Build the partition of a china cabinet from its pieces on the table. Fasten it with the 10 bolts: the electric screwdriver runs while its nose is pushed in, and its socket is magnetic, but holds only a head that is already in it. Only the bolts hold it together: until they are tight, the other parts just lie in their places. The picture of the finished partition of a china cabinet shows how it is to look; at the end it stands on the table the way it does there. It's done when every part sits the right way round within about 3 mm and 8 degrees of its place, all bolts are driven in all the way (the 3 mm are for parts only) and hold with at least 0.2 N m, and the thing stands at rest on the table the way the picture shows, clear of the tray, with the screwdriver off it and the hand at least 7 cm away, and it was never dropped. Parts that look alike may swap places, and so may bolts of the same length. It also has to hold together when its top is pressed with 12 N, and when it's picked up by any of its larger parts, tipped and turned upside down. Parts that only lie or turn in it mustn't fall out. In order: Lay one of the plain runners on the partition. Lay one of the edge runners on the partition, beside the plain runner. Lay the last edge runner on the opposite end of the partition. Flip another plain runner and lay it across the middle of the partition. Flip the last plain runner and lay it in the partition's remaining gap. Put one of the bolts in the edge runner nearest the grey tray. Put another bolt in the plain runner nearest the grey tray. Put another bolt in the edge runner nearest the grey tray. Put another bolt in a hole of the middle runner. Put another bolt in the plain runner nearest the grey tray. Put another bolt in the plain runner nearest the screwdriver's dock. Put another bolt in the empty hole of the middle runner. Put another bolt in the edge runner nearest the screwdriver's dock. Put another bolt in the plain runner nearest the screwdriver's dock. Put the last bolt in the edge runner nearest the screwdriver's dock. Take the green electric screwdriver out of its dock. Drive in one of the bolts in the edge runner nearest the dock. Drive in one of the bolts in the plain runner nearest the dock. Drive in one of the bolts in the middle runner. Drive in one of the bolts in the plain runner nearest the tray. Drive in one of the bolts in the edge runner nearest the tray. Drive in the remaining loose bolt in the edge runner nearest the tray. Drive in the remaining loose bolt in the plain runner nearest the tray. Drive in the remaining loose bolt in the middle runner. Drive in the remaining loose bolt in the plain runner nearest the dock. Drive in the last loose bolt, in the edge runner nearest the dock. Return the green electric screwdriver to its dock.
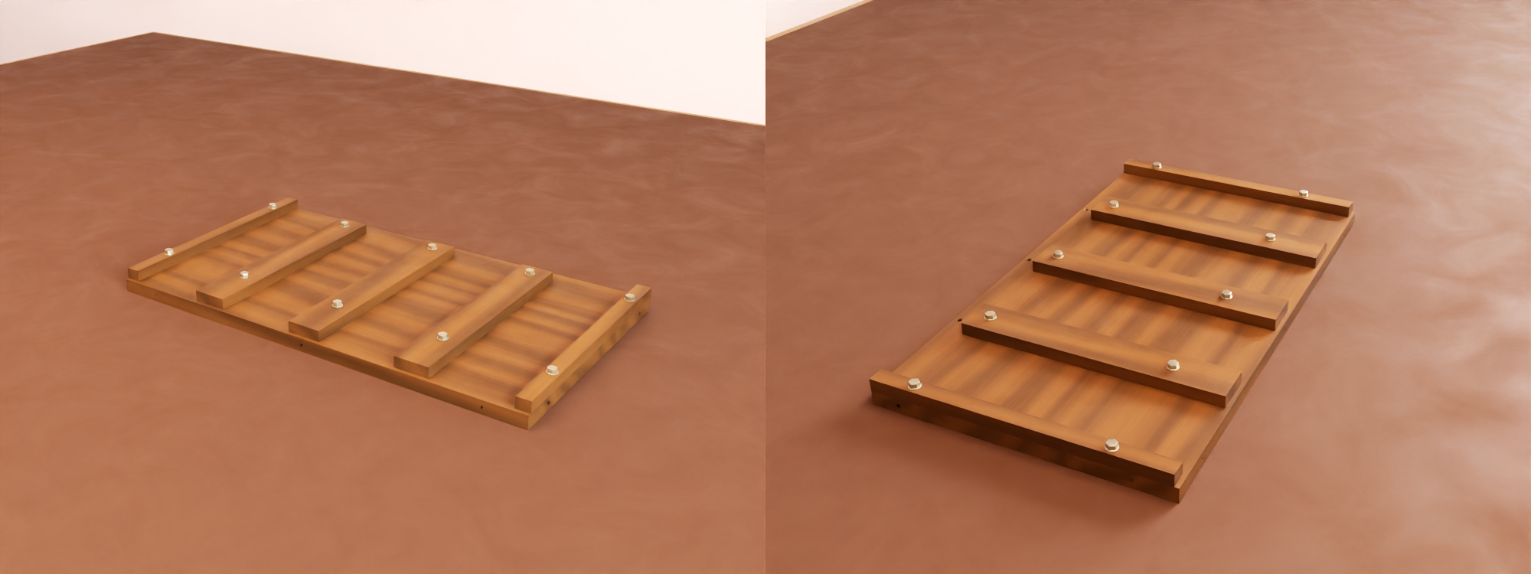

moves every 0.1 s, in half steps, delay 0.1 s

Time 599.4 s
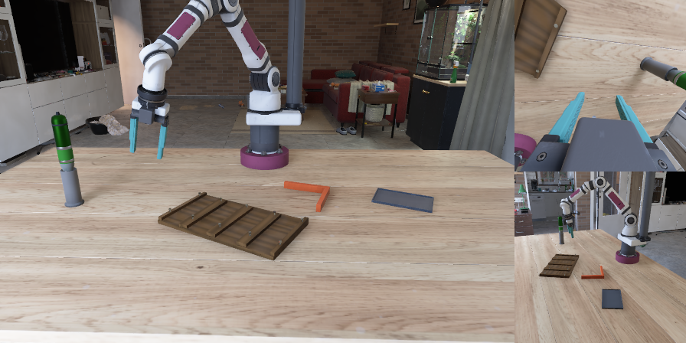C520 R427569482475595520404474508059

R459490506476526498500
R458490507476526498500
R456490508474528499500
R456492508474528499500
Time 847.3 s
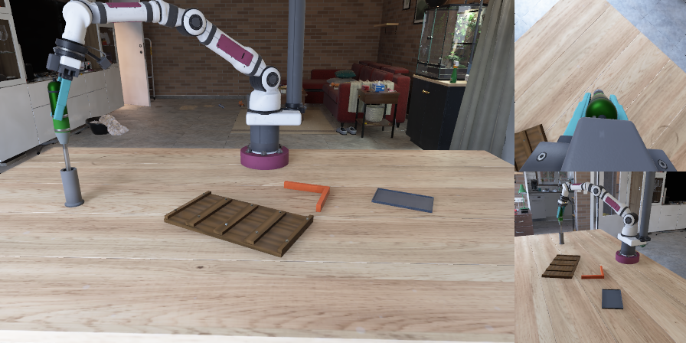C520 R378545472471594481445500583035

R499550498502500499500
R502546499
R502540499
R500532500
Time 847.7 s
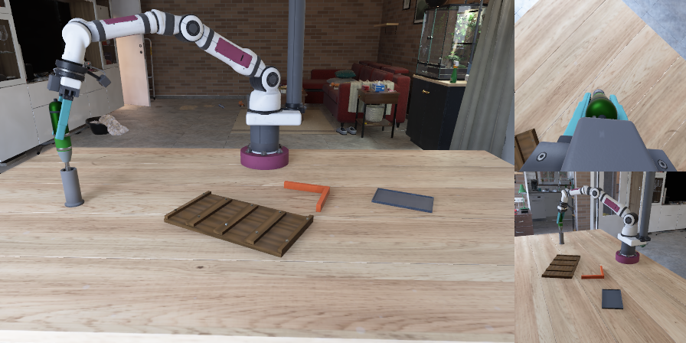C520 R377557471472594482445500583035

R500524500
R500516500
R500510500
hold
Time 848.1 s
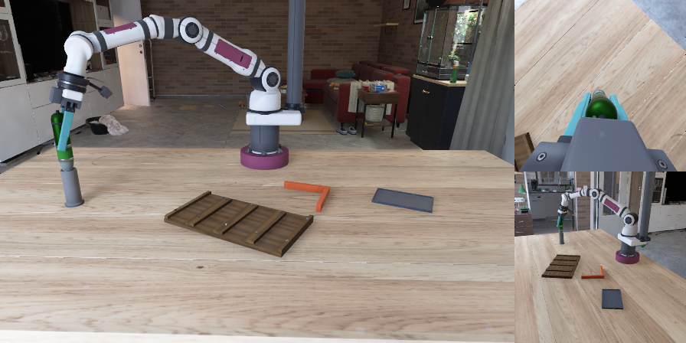C520 R377562471472594482445500583035

hold
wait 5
R500500500499500498525
hold
hold
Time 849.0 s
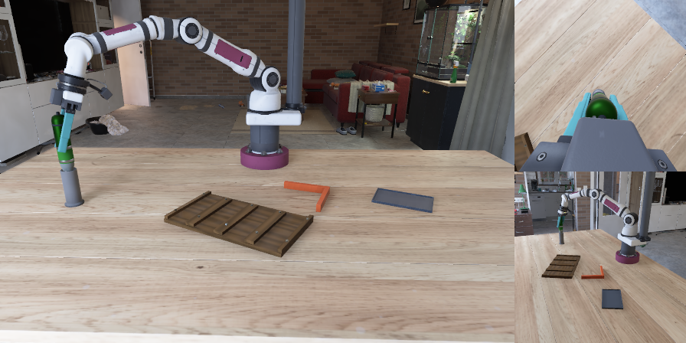C520 R377563471472594482444499583035

hold
hold
hold
R502500499
R513498508
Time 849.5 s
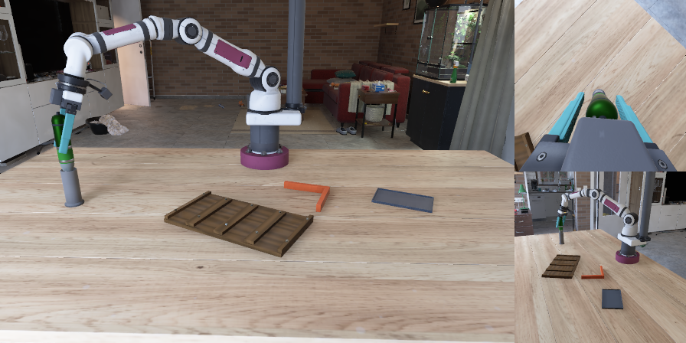C520 R377563471473595482445500583060

R529494518
R543488530
R550486537
R550488537
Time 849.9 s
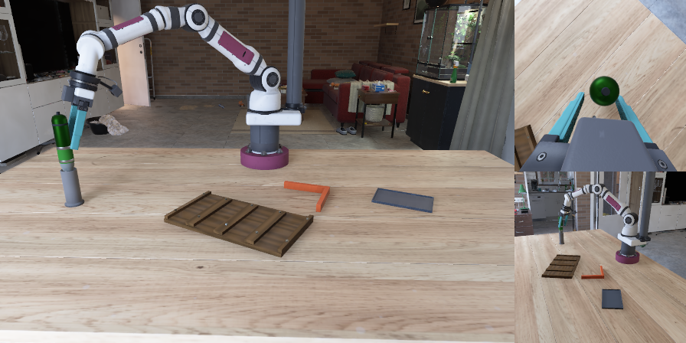C520 R384562476472594481444500583060

R546490535
R539492528502500499500
R530496520
R518498511
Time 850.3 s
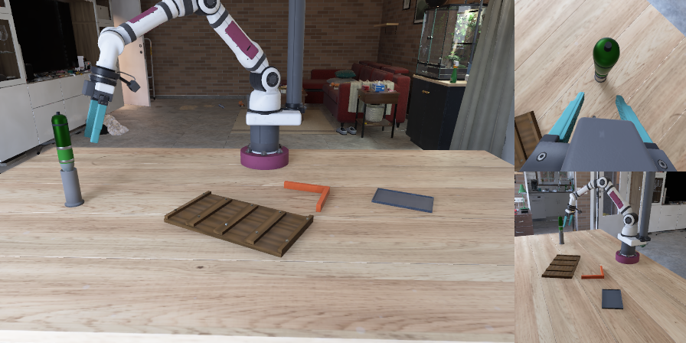C520 R393560482472594481444500583060

hold
hold
hold
hold
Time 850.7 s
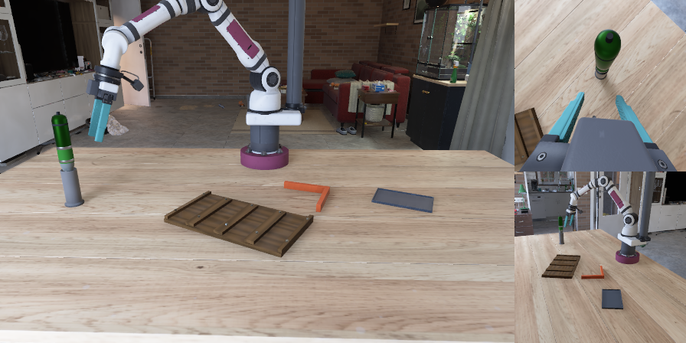C520 R395559483472594482444500583060

hold
hold
hold
hold
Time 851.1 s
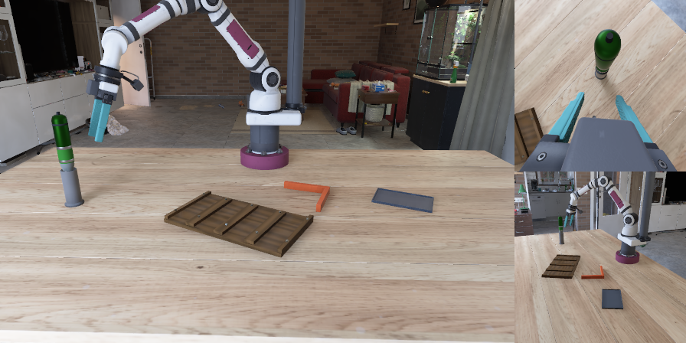C520 R395559483473594482444500583060

hold
hold
hold
hold
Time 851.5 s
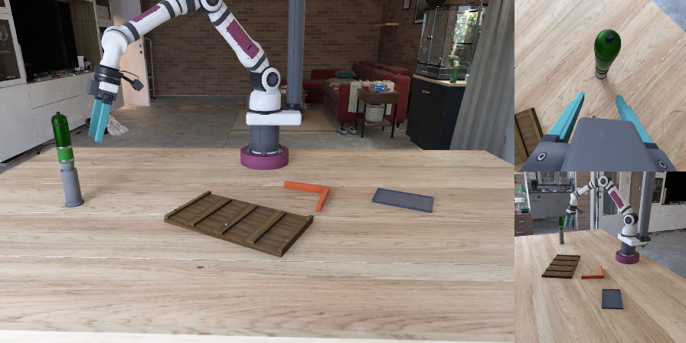C520 R395559483473594482444500583060

done
